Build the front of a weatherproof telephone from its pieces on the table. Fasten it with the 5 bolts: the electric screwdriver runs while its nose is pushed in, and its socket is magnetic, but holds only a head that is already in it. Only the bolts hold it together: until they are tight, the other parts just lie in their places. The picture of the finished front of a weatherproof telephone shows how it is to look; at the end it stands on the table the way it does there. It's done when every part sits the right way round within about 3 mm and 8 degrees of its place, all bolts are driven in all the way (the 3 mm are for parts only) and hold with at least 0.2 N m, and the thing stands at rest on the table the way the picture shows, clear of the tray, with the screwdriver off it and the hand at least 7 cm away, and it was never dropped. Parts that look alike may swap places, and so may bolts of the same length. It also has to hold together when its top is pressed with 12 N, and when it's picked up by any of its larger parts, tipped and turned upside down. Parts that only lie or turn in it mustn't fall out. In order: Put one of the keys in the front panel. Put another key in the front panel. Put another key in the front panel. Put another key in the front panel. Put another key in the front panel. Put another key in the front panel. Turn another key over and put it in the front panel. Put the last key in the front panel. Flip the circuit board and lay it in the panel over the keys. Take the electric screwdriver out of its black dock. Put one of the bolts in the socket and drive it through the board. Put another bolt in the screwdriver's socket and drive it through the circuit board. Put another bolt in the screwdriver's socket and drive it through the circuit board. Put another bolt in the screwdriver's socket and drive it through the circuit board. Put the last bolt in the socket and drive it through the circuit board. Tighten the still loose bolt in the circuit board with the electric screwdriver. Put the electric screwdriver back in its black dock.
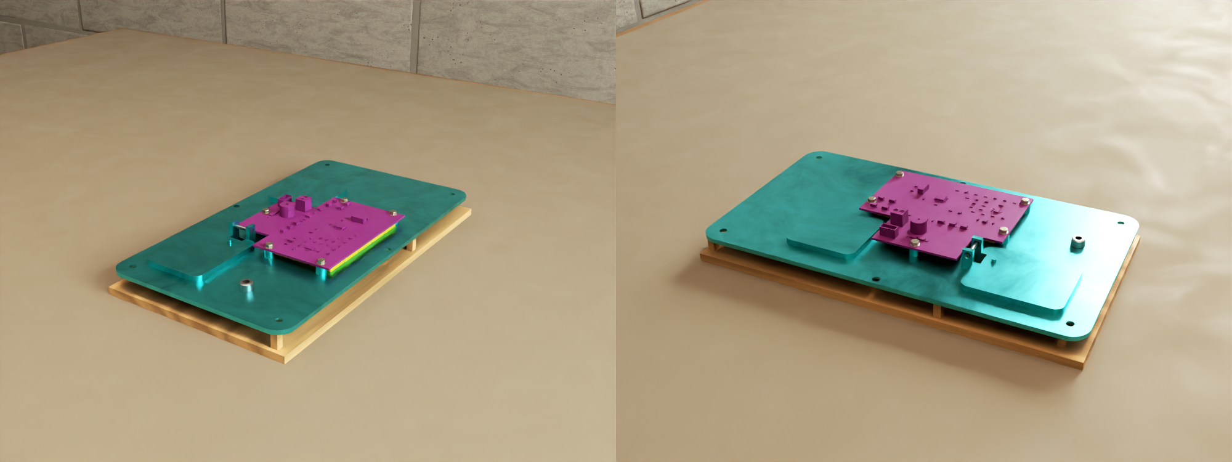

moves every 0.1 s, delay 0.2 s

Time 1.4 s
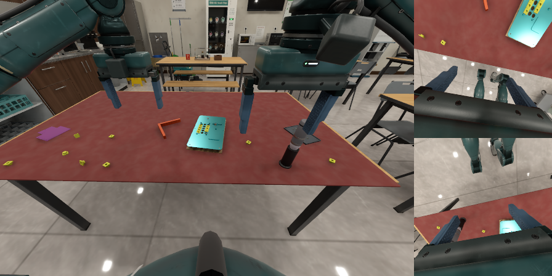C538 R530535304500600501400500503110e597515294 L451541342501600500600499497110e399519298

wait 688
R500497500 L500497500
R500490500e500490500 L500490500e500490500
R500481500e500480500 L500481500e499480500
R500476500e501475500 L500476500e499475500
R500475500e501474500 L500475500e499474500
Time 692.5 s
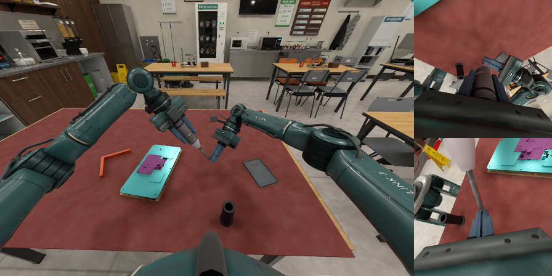C538 R503600345447566447454531583002e568552309 L485571344554584498564460565036e406561302

L500500499523536500500
L500500499524538500500
L500500500524538500500
L500500500523537500500
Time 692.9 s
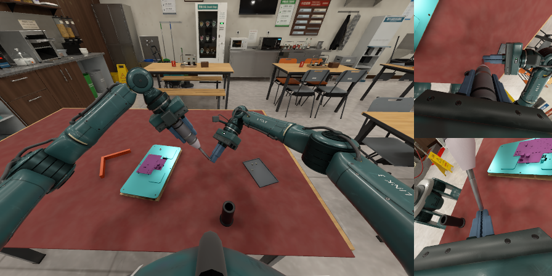C538 R503600345444563446454531583002e568553308 L484571345554584498582447521036e406561302

L500500500520531500500
L500499500514523500500
L500499500508513500500
hold
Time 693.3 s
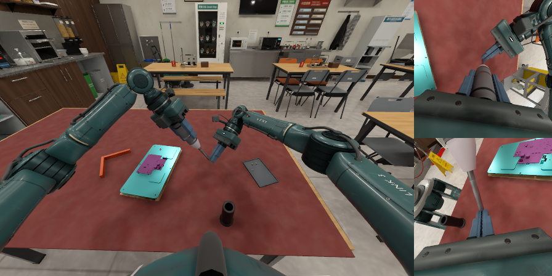C538 R503600345444563446454531583001e568553308 L484572345554584498574451454036e407562302

L500499500501501500500
hold
hold
hold
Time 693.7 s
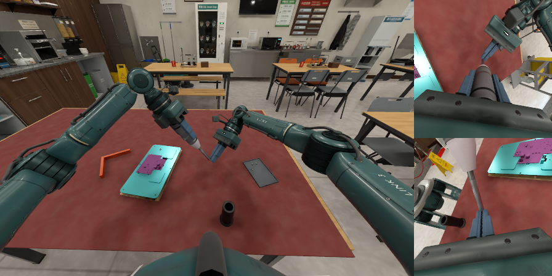C538 R503600345444563446454531583002e568553308 L484572345554584498570454445036e407562302

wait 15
R500500499500500500514
hold
hold
hold
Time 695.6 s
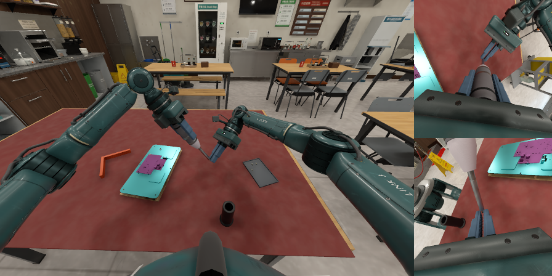C538 R503600344444563446454531583014e569553308 L484572345554584498570454445036e407562302

hold
hold
hold
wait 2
R500500500
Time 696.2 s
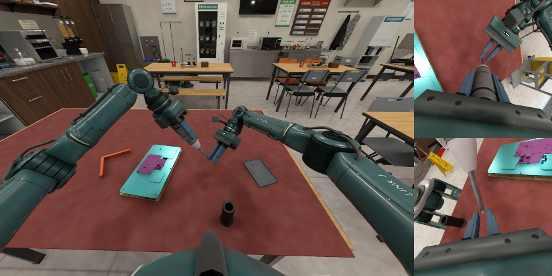C538 R503600344444563446454531583016e569553308 L484572345554584498570454445036e407562302

hold
hold
hold
hold
hold
hold
R500500500
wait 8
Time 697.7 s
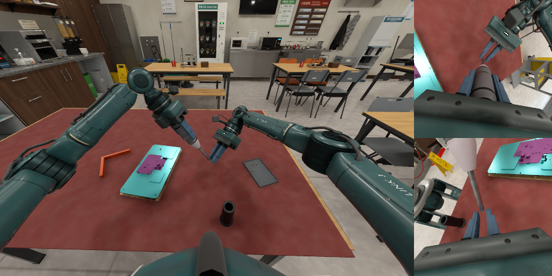C538 R503600344444563446454531583016e569554308 L484572345554584498570454445036e407562302

hold
hold
hold
hold
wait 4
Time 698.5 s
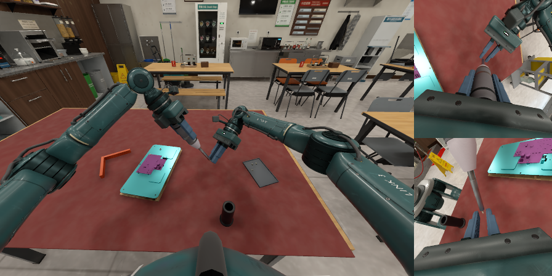C538 R503600344444563446454531583016e569554308 L484572345554584498570454445036e407562302

hold
hold
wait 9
R501501500 L499499499
R502503500500499500494 L499498499
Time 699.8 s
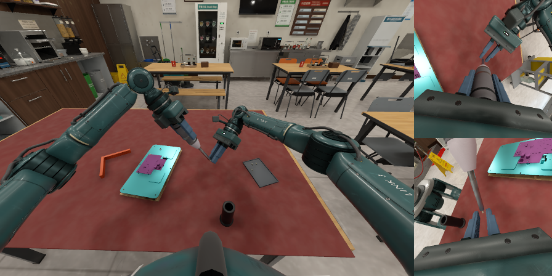C538 R503600345444563446454531583016e569554308 L484572345554584498570454445036e407562302

R503506500 L499497500
R506507500502498499500 L498496500
R512508502505496498500 L498496500
R517508504508494498500 L497496500
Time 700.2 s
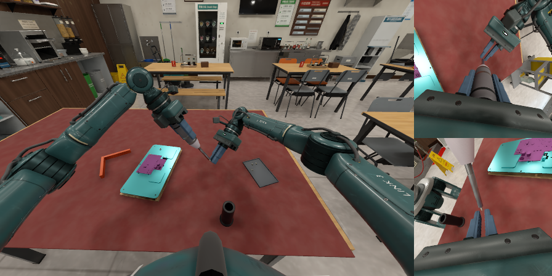C538 R504602345445563445453531583010e568554308 L484571345554584498570454445036e407561302

R521508506511491497500 L496496500500499501500
R525508508514487495500 L493496500
R529507510516485494500 L488498500499498503500
R531506512518484494500 L483501501499496505500
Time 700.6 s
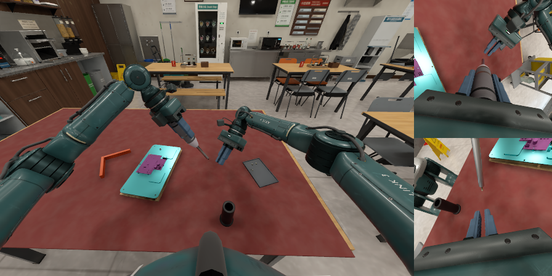C538 R512605347454573449444521580010e570553308 L482570345553585498571455446036e406561302

R531505513519483494500 L477503500499494507500e488492496
R532503514519482494500e517483497 L472504500498493509500
R531502514519482494500 L468504501498492510500
R530501514519483494500 L467505502498491511500e486489493
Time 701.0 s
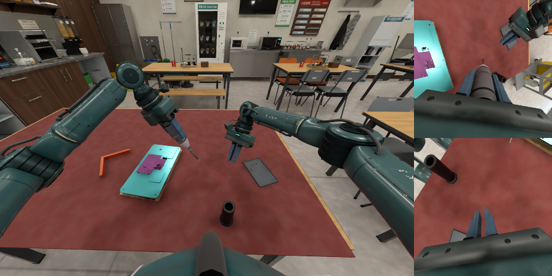C538 R526607352473589462426507567010e575548308 L474570345545589500578461452036e402558300

R530502513519483494500 L466506502497491512500e484484492
R529503513520483494500 L465507501497492512500
R528505514519483494500 L466506501498492511500e486486492
R527506515519483494500 L466505501498491511500e486483491
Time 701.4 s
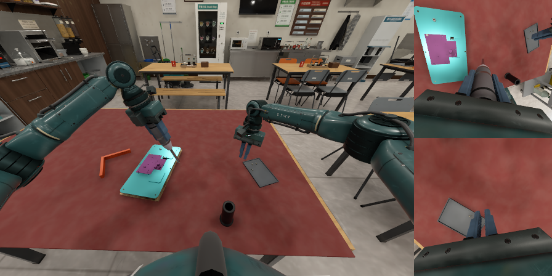C538 R540608358490598485411497545010e585541305 L459574346528596502590474464036e396553298

R527510514519484494500 L466505501498491511500e487483492
R526512513518484494500 L468506500498492510500e489485492
R523514511516486495500 L472507500498493509500
R518512509513489496500 L478507500499495507500
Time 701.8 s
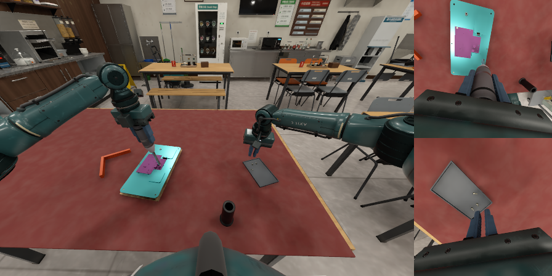C538 R552612364499599513402497520010e595538300 L444576346512599501597489477036e390546294

R513515505509492497500 L484509500499496505500
R508510505506495498500 L490506501499497503500
R504508502503498499500 L496504500
R501505501501499500500 L499502500500500501500
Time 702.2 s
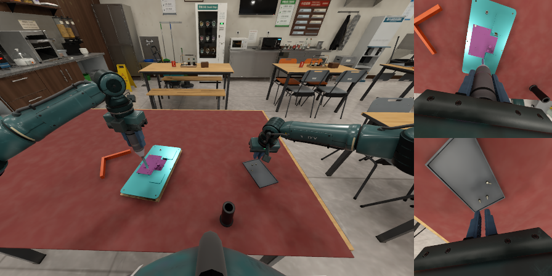C538 R559619368502595530400501503010e602542295 L434582347502600500599498485036e387547291

hold
hold
hold
hold
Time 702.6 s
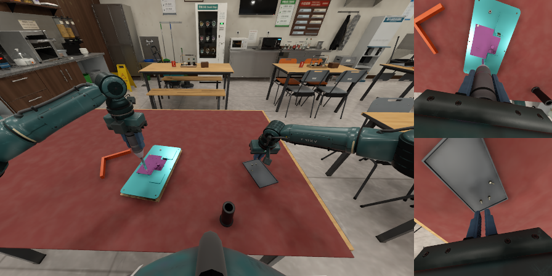C538 R559621368501595531400501502010e602543295 L434583347501600499599499486036e387547291

hold
hold
hold
hold
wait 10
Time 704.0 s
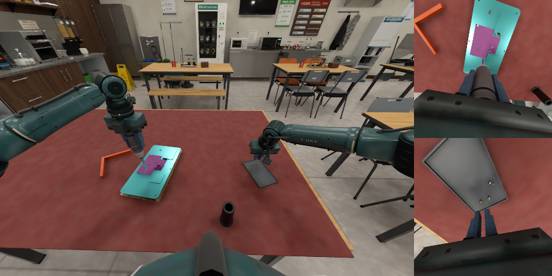C538 R559621368501595531400501502010e602543295 L434583347501600500599499485036e387547291

hold
hold
hold
hold
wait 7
